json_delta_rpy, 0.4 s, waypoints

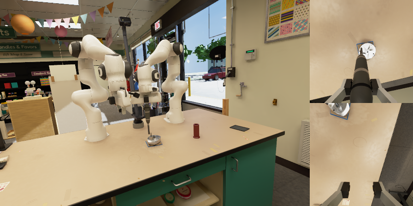R 521 -229 1050, 0 4 -100, 99 12 0, 42. L 347 -28 1004, 0 0 -100, 34 94 0, 32. Camera 1318 -375 1227, -91 38 -18, 40 91 -7

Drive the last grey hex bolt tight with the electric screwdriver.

{"right": {"position": {"x": -0.2, "y": 0.0, "z": 0.0}, "rotation": {"roll": -0.4, "pitch": -0.1, "yaw": -0.1}}, "left": {"position": {"x": 2.7, "y": 2.7, "z": 23.7}, "grip": 0.27}}
